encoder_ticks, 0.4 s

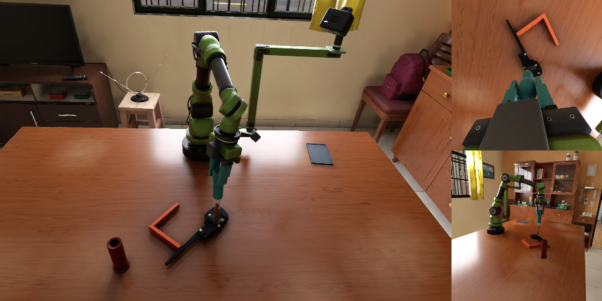R joints -9 16 4 90 -35 85 51, 426 58 233, 8 -15 -99, -86 -51 0, 37. Camera 1037 26 797, -79 7 -61, 4 100 5
1945,2229,2094,3075,1646,3012,2630,37

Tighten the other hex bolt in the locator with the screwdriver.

1946,2230,2095,3086,1653,2994,2639,27
